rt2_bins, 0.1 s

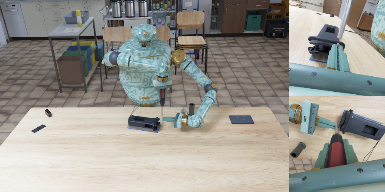R 432 124 234, -3 -1 -100, 28 -96 0, 30. L 433 137 71, -25 -96 -7, -97 25 0, 1. Base. Camera 1936 128 1078, -87 -7 -48, -6 100 -4

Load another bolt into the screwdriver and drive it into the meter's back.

0 128 128 128 128 128 128 255 128 128 128 128 128 128 254 128 128 128
